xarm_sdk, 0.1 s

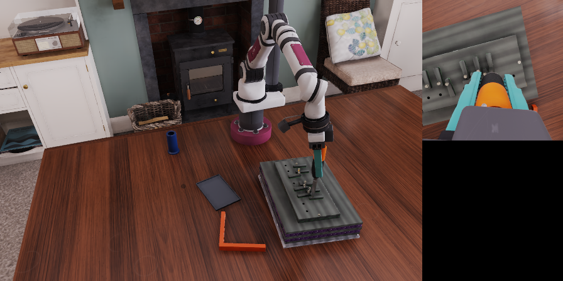R 492 21 966, 9 16 -98, 89 -45 0, 30. Camera 1127 -416 1604, -79 17 -59, 25 97 -5
arm.set_servo_cartesian([491.9, 21.0, 965.9, 179.7, -10.3, 63.0])
arm.set_gripper_position(317)

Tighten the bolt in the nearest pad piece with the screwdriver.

arm.set_servo_cartesian([491.6, 20.4, 961.9, 179.9, -10.1, 63.0])
arm.set_gripper_position(0)
